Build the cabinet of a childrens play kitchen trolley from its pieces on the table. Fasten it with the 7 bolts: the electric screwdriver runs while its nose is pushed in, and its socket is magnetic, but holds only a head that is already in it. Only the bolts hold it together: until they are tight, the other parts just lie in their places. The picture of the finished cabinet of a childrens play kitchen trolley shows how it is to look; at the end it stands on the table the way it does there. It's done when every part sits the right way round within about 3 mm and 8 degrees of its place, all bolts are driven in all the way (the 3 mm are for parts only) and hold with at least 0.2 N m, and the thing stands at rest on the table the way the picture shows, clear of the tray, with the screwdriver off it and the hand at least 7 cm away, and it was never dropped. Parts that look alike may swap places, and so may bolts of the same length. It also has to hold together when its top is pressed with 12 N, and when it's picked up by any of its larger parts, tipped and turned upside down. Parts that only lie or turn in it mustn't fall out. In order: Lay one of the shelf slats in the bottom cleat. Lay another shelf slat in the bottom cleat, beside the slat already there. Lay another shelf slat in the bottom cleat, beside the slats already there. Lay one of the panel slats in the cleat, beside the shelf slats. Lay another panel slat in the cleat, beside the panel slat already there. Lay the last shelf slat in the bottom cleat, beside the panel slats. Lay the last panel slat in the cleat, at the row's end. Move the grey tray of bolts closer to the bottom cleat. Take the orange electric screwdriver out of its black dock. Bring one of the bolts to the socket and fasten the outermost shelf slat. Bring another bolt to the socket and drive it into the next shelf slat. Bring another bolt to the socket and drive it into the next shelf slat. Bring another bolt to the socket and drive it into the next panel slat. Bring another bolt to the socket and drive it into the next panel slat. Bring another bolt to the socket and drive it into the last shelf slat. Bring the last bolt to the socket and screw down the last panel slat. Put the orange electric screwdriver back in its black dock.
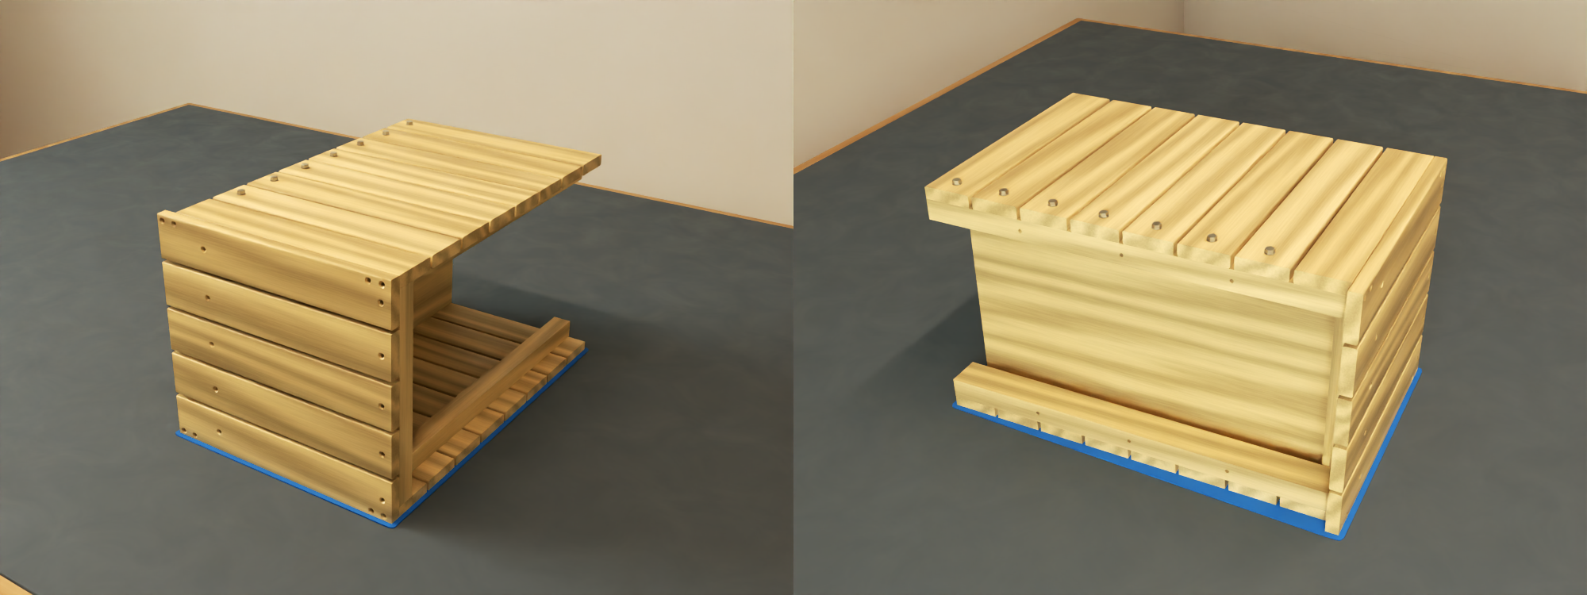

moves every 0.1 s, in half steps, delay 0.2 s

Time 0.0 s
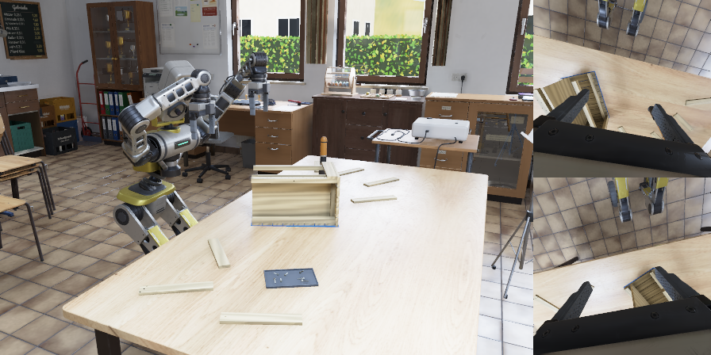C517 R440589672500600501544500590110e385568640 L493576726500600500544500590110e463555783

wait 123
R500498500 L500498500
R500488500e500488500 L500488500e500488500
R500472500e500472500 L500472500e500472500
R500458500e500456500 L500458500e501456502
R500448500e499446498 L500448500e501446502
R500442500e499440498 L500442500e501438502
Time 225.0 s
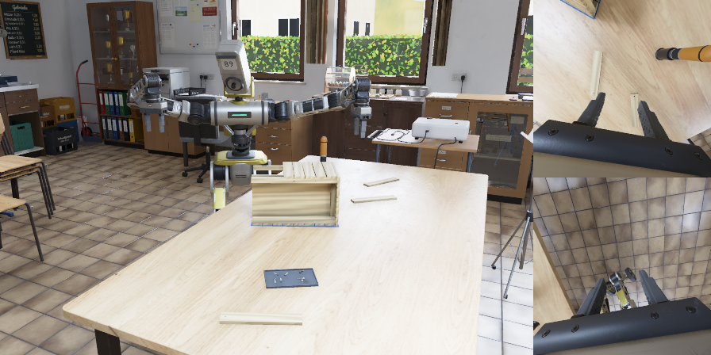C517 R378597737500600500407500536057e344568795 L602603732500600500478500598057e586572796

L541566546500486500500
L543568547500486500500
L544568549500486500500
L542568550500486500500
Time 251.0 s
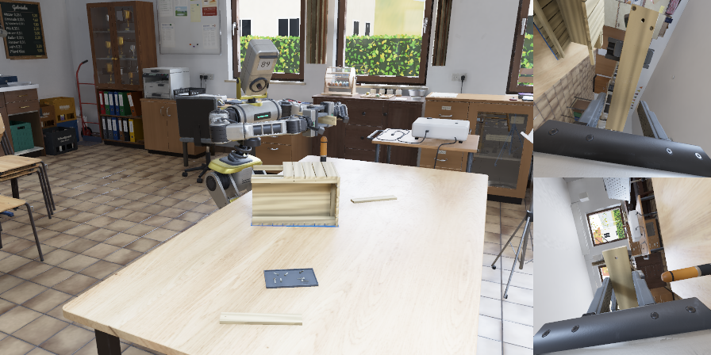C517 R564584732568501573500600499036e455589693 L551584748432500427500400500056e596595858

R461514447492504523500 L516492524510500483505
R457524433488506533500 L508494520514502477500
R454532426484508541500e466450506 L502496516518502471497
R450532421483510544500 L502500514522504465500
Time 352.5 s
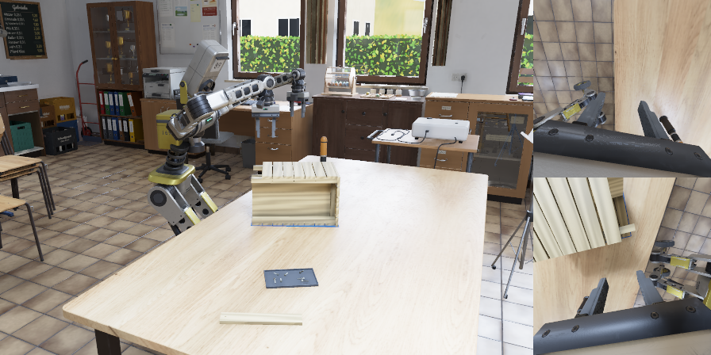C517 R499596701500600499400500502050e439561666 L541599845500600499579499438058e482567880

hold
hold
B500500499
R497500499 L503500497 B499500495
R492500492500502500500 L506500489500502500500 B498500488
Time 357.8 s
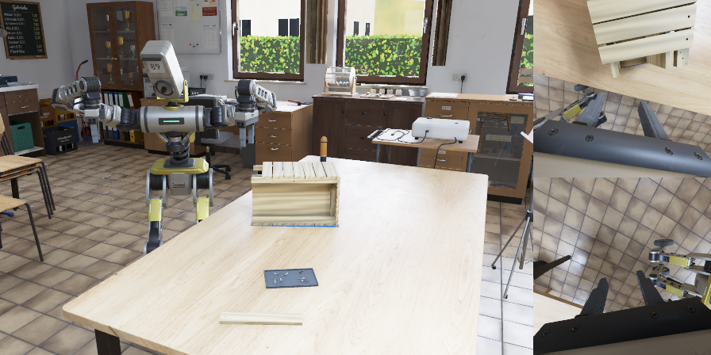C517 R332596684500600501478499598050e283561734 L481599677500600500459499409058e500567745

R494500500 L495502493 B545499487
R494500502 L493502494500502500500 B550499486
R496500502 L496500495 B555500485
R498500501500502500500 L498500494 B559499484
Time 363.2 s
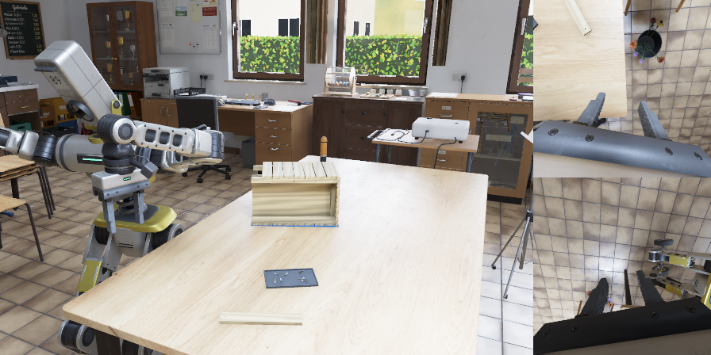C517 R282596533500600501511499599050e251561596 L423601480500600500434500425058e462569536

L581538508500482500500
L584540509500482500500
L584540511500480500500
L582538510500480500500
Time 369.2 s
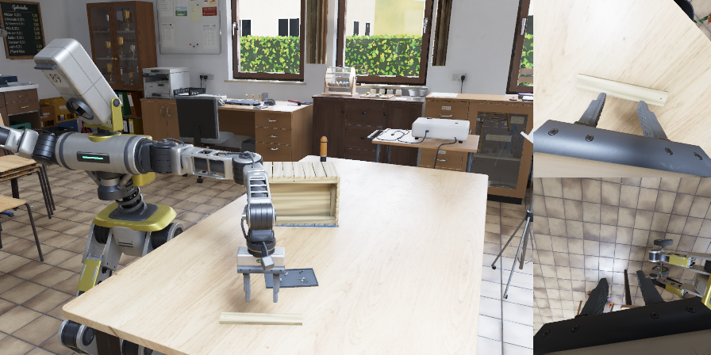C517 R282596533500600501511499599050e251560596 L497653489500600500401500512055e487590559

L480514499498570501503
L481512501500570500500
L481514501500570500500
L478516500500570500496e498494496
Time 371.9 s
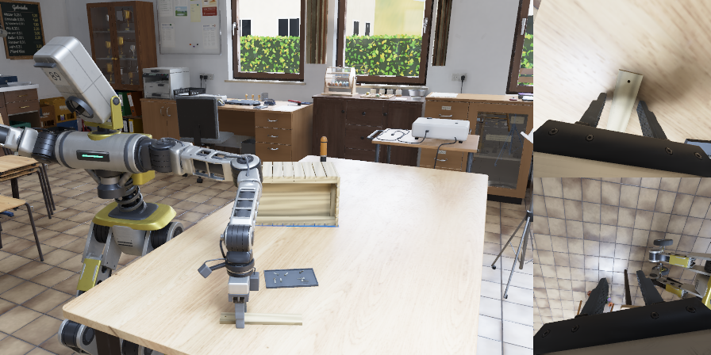C517 R282596533500600501511499599050e251559596 L485667489500600500503500600052e486592558

L500500500500500500490
L500500500500500500490
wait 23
L500496500
L500490500
L499478498
L497462497500498500500
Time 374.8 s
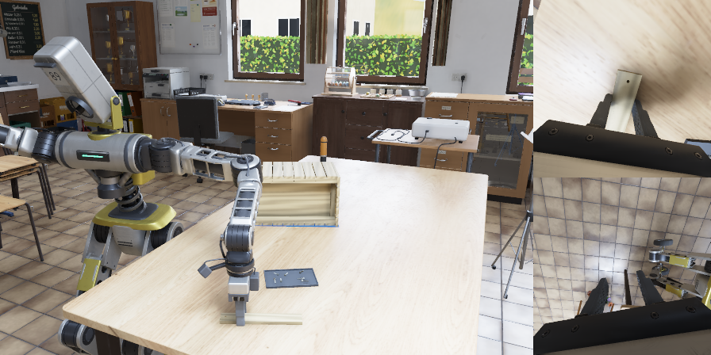C517 R282596533500600501511499599050e251559596 L485666489500600500503500600036e486592558

L490444502500496500500
L483428505499494498500
L479416507499492498500
L474406504499490498500
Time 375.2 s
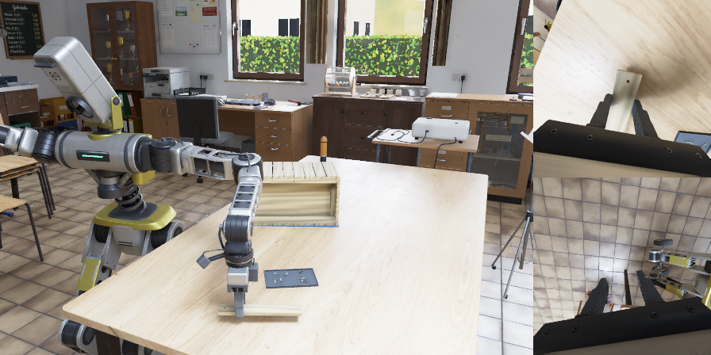C517 R282596533500600501511499599050e251559596 L484658489500600500502500600036e487590560

L469402504497490499500
L468400502497488499500
L467404503499486498500
L463408504499486498500
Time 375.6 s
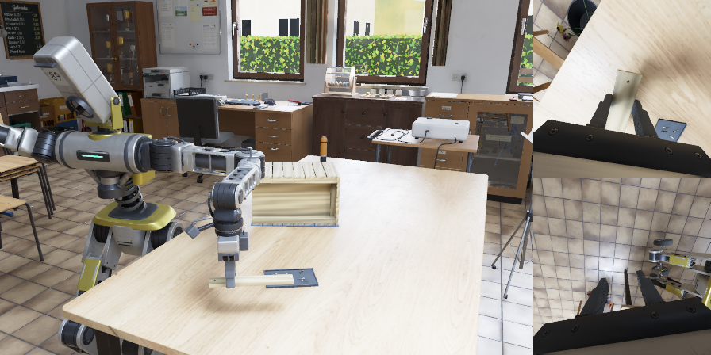C517 R282596533500600501511499599050e251559596 L478639490502600498495502600036e488588562

L457414507497486499500
L451420507497482497500
L445426508497480497500
L441430509495478498500e484476476
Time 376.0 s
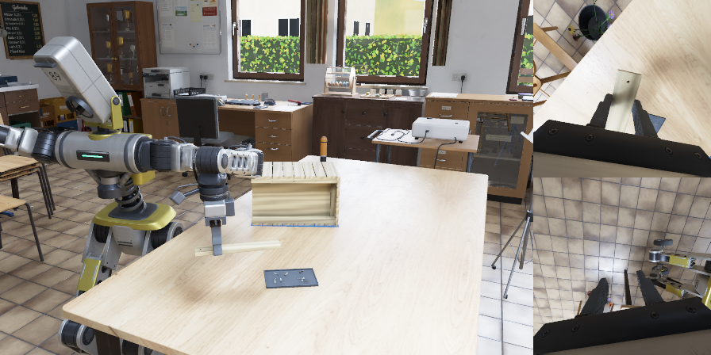C517 R282596533500600501511499599050e251559596 L470619491503600496484504599036e487585559

L437432509495478498500e482466477
L435432510495478498500e478452479
L434436508496476500500e478442483
L434440508496476500500e476442484
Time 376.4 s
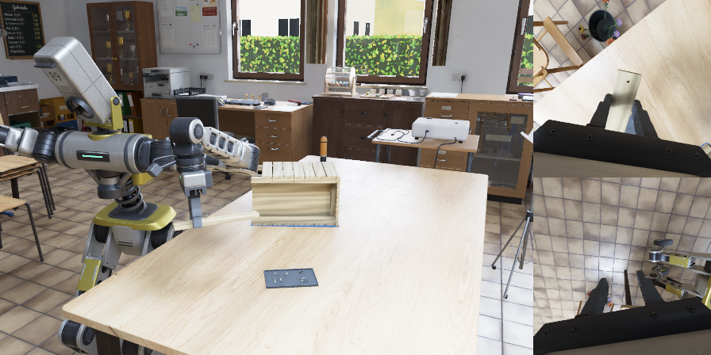C517 R282596533500600501511499599050e251559596 L457603493506600493469508595036e483580554

L434460508495476498500
L433488510493474499500e480468489
L435514511494474500500
L442534511494478500500
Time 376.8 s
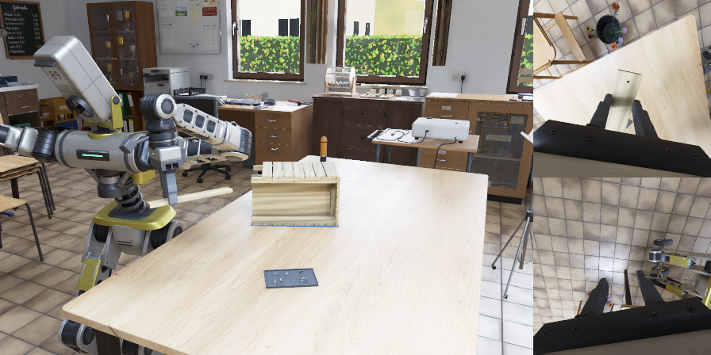C517 R282596534500600501511499599050e251559596 L443591495509599491452512587036e478569550

L454542508496482500500e492498492
L470534506496488500500
L484518502498494501500
L494508500
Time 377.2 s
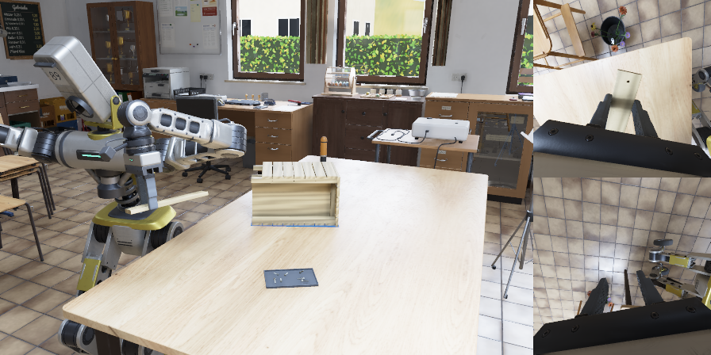C517 R282596533500600501511499599050e251559596 L431597497511599488439516577036e476566548

hold
hold
hold
B499500501
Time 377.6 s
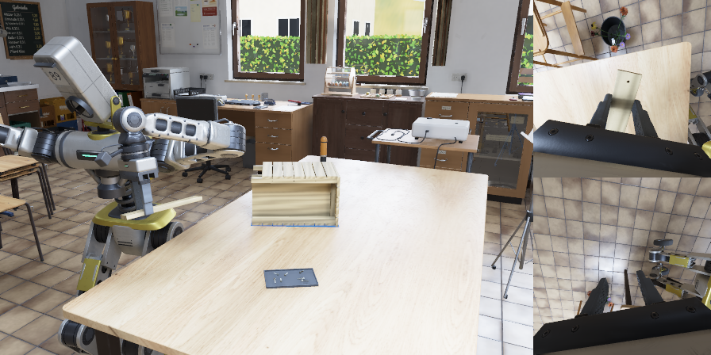C517 R282596533500600501511499599050e251559596 L428599497511599487437517575036e475566548

R503500497 L505500502 B496500507
R511500489500496500500 L516500508500496500500 B490500517
R523500482500492500500 L530500516500492500500 B483500529
R531498476500492500500 L539498521500492500500 B476499540
R533498476500492500500 L540498524500492500500 B471498549
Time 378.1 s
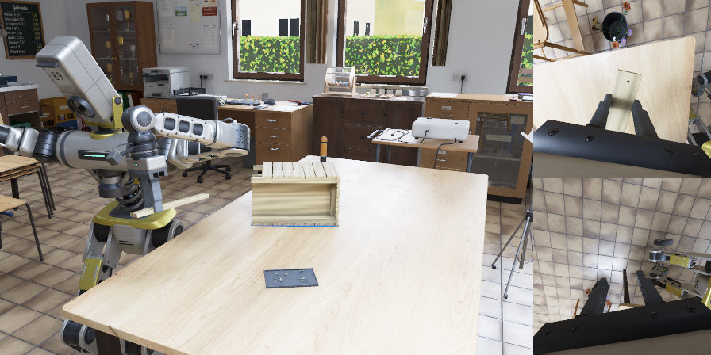C517 R287596531500600501506499600050e252559594 L435599503512599488433517572036e478567553

R532500478500490500500 L537498526500492500500 B466498558
R531500481498490501500 L532498526500492500500 B462498565
R533500484498492501500 L529500523500492500500 B459498571
R528500489500494500500 L524500521499494498500 B456497575
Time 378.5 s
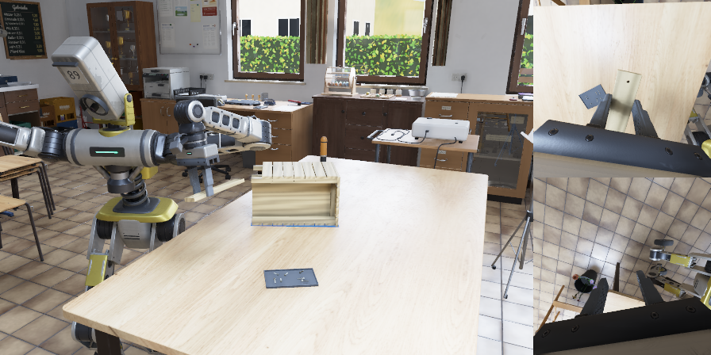C517 R312596528500600502483498599050e265558583 L463599533514599491419517556036e493571586

R520500492500496500500 L516498517499494498500 B454497578
R514498497 L511498515 B454496579
R508498499499498498500 L506498510 B454496579
B455497577
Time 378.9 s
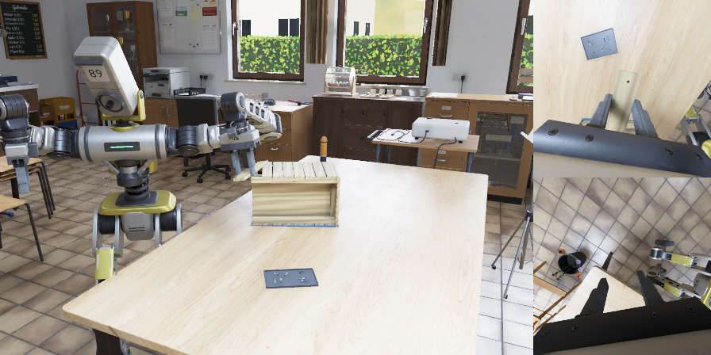C517 R343596535499600501457499590050e284557576 L487599581516599495406517531036e502574638

R496502502 L497500497 B457497574
R492500501498502501500 L494500492 B460497568
R482500499500504500500 L491500482502502499500 B464498562
R475500497500506500500 L490500476500506500500 B469499554
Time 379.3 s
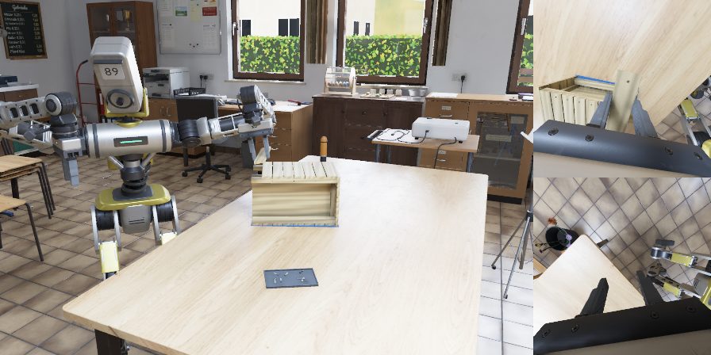C517 R367596550500600501437499578050e300557577 L496599628517599498402517509036e498574688

R472502496500506500500 L492500469501506502500 B474499545
R467502494500506500500 L490500465500506500500 B479499535
R461502494500508500500 L488500460500508500500 B485499525
R459500495500510500500 L488500455500510500500 B492500514
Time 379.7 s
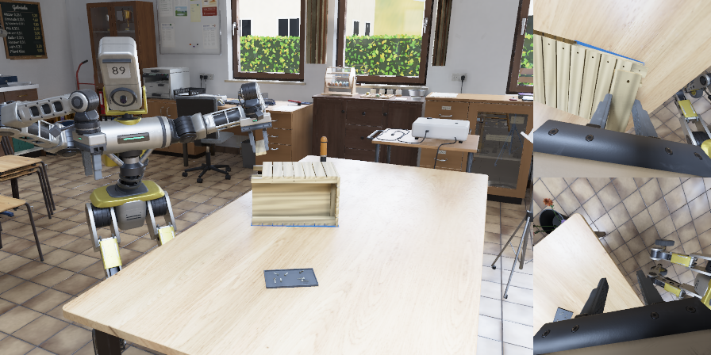C517 R375596562499600501429499570050e307557580 L495599654517599501401517497036e488572718

R459500495500510500500 L487500453500510500500
R463502494502508499500 L490500459500510500500
R472500496502506499500 L492500471500506500500e498484479
R485500500500504500500 L496500484
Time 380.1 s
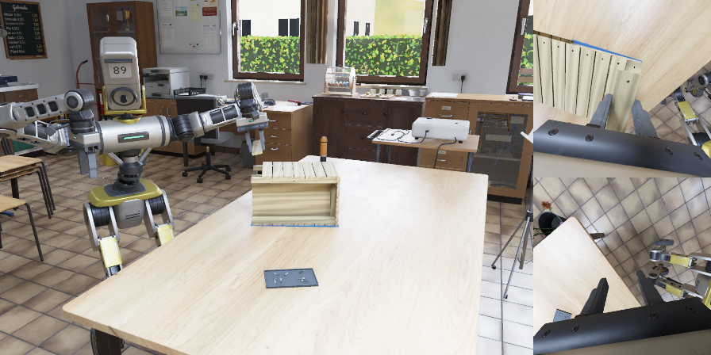C517 R369596564500600500431499573050e302559582 L492599652517599500401517501036e485569721

R494500500 L498498494500502500500
hold
R498500501
hold
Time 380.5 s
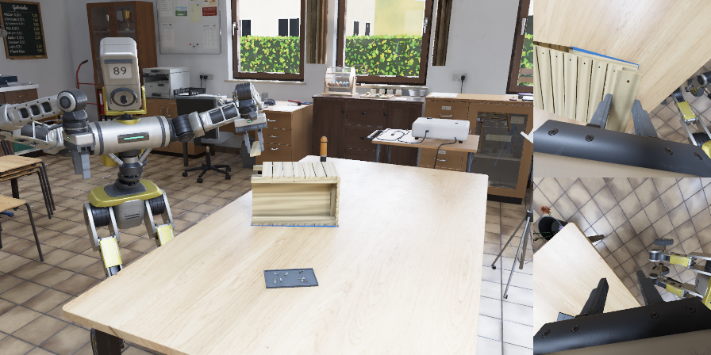C517 R366596564500600501433499574050e299560582 L491599649517599500401517503036e484566718

hold
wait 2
L500506500
L501516502
L499534503500498500500
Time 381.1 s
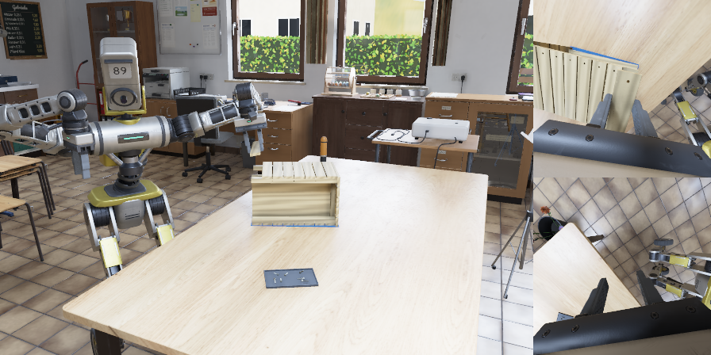C517 R366596564500600501433499574050e298560582 L491599649517599500401517503036e484566718

L500554504
L500562504500498500500
L500562504500498500500
L499550503
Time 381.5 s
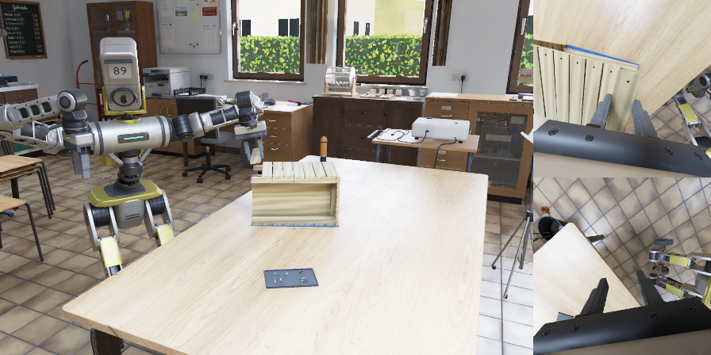C517 R366596564500600501433499574050e298560582 L491608650517599500401517502036e485569719

L500532500
L499514498
L500504500
hold
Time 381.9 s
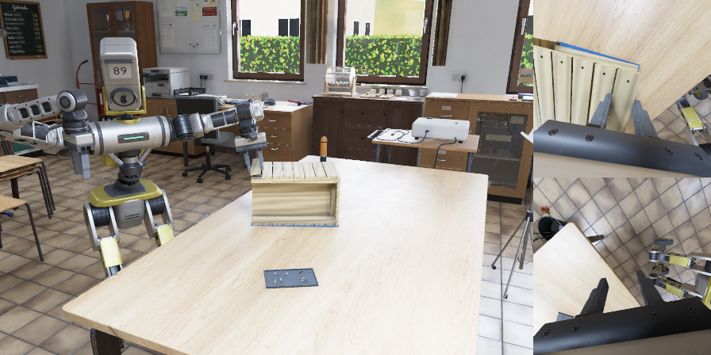C517 R366596564500600501433499574050e299560582 L490617650517599500401517502036e486574721

hold
L500500500
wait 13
L500502500501500497500
L501504502500500496500
L501508502
L501508502
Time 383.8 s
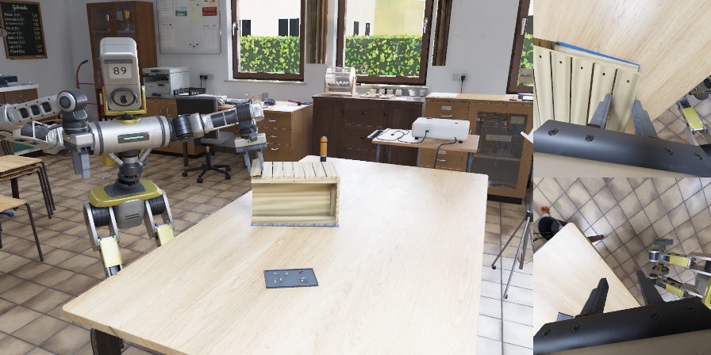C517 R366596564500600501433499574050e299560582 L491618650518598500402518502036e486574721

hold
L500502500
hold
hold
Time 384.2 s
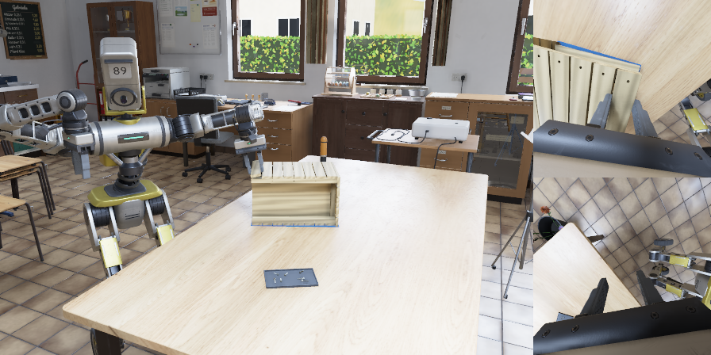C517 R366596564500600501433499574050e299560582 L491619651519598500402519502036e486574721

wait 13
L500500500500500500514
hold
hold
L500500500500500500489
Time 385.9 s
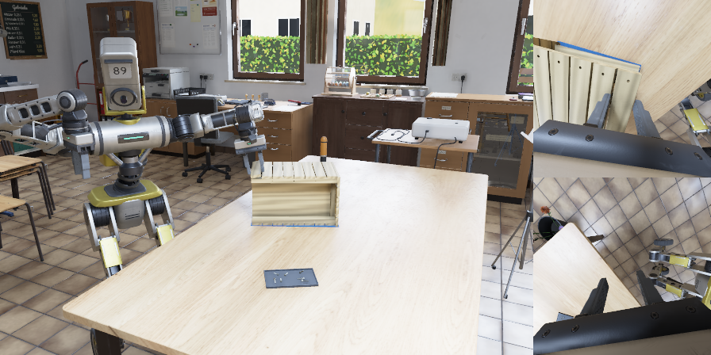C517 R366596564500600501433499574050e299560582 L491619651519598500402519502050e486574721

hold
hold
L500500500500500500505
hold
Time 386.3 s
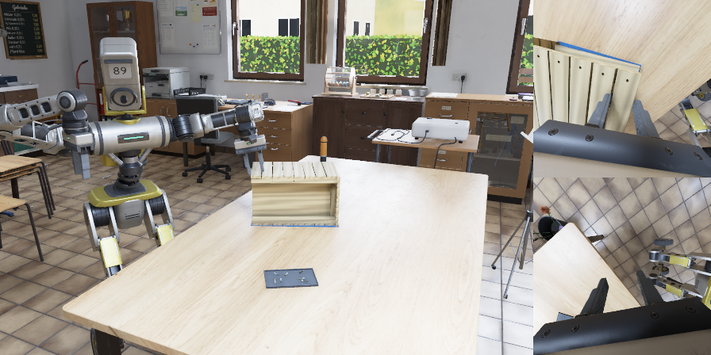C517 R366596564500600501433499574050e299560582 L491619651519598500402519502039e486574721

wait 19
L500498500
L500490500
L500486500501500502494
L499486498500500504500
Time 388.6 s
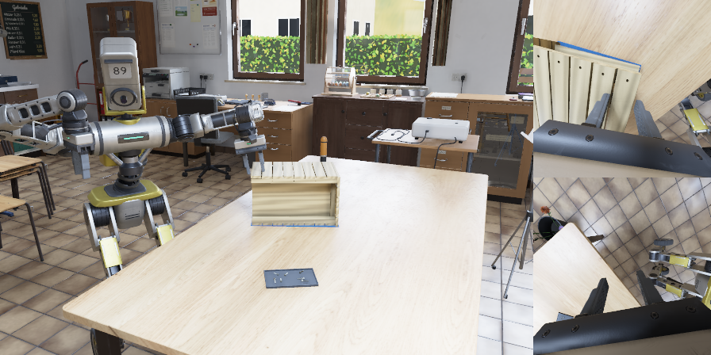C517 R366596564500600501433499574050e299560582 L491619651519598500402519502044e486574721

L498488496499500509487
L500494494500500515500
L501500493499500520488
L501502493499500520500
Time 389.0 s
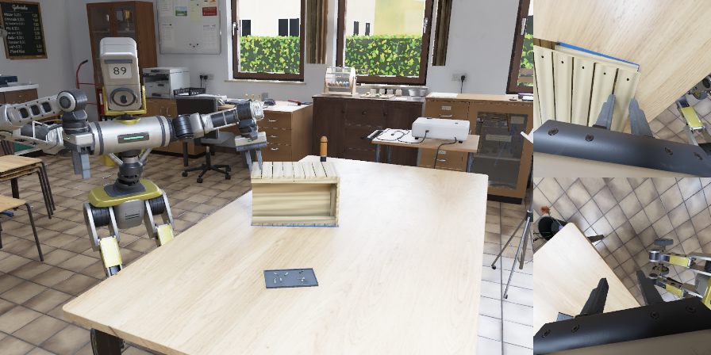C517 R366596564500600501433499574050e299560582 L491616650515599500401515502024e486574721

L500502494500500515500
L500506496499500509500
L502508499
L501510502501500502500
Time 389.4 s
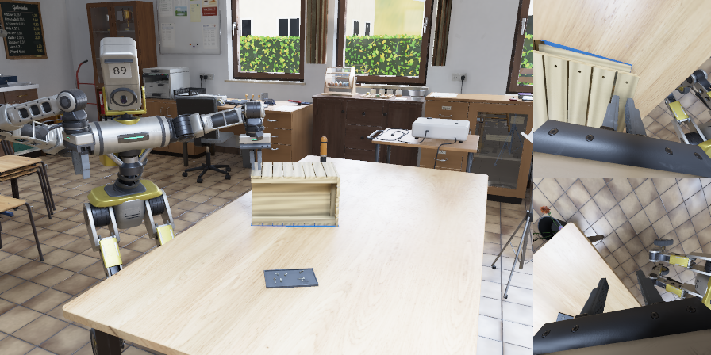C517 R366596564500600501433499574050e299560582 L491616649502600500400502502012e486574719

L501508502500500500503
L500506500500500500500
L500504500500500500494
hold
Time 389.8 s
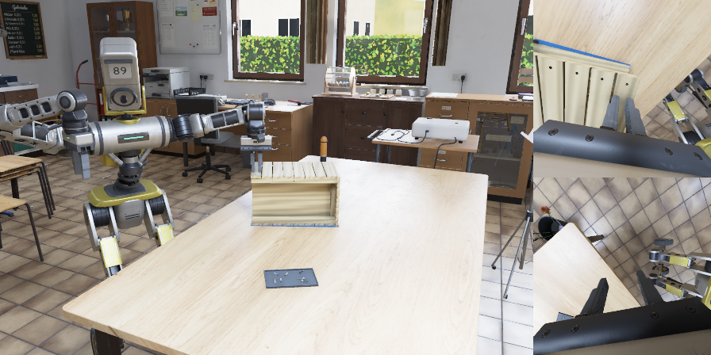C517 R366596564500600501433499574050e298560582 L491618649500600500400500502015e486575720

L501502502
hold
L503502501
hold
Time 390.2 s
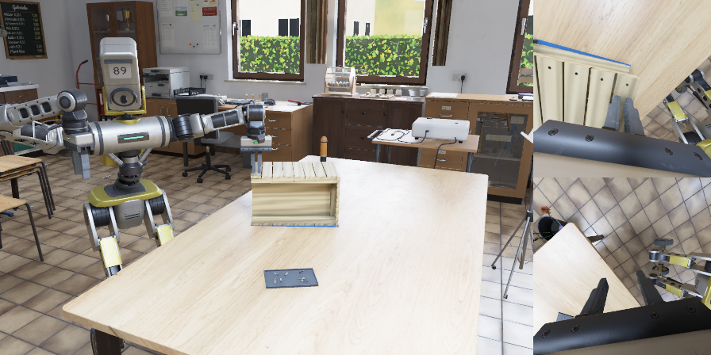C517 R366596564500600501433499574050e298560582 L491619649500600500400500502009e486575720

hold
L500500500
L501498502
L500494500
L500492500e497490499
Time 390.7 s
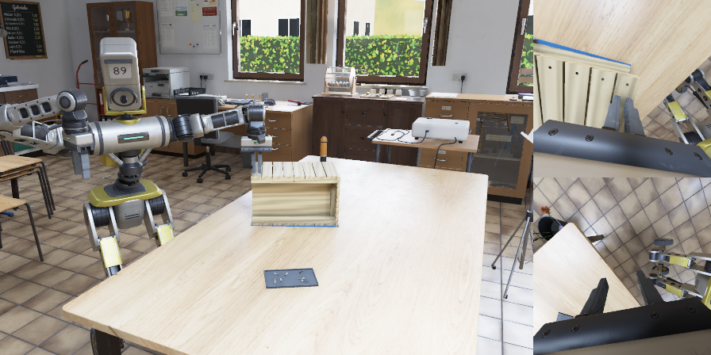C517 R366596564500600501433499574050e299560582 L491619649500600500400500502009e486575720

L500490500
L500492500
hold
hold
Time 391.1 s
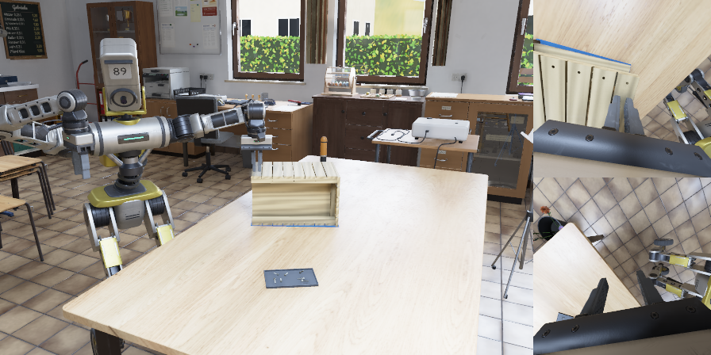C517 R366596564500600501433499574050e299561582 L491617649500600500400500502009e486574720

L500500500
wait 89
R501496497500496500500 L500498500500500500512
R501490493500490500500 L500492500
R502478484500478500500 L497486497500500500521
R503466475500462500500 L493480494
